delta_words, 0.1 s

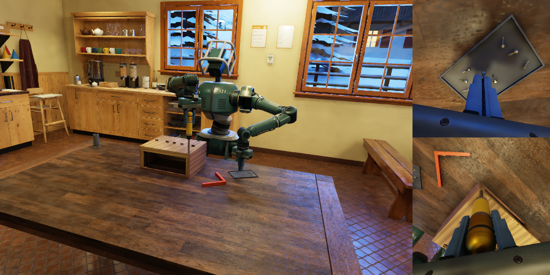R -73 288 1319, 0 100 0, -82 0 -58, 31. L 225 570 1416, 0 100 0, 78 0 -62, 2. Base. Camera 1369, 1 27 96, 100 -5 0

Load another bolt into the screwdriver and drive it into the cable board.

R up 1 away 1 tipaway 0 close 31 L right 0 close 2 B500500500
